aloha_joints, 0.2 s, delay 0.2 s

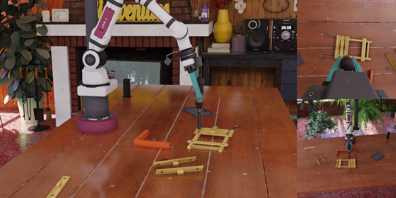R joints 5 19 113 -11 34 -7, 429 -45 168, 31 -4 -95, -10 -99 1, 33. Camera 556 -1611 514, -20 95 -23, 98 20 -1
[0.095, 0.332, 1.971, -0.185, 0.599, -0.125, 0.41]

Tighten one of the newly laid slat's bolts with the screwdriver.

[0.087, 0.334, 1.982, -0.188, 0.584, -0.107, 0.00]
